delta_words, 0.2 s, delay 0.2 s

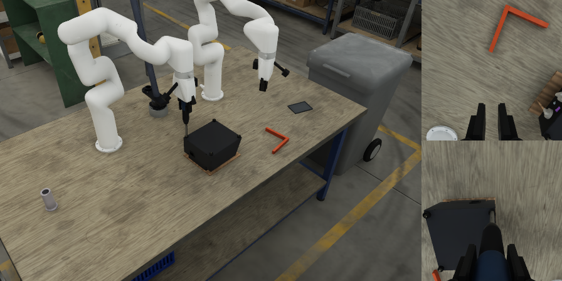R -95 893 1262, 0 100 -2, -66 1 75, 34. L 257 913 1464, 1 100 -2, -34 -1 -94, 14. Camera 1172, 1 65 76, 100 -1 0

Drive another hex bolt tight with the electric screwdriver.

R left 1 up 1 tipaway 0 close 34 L right 0 tipaway 0
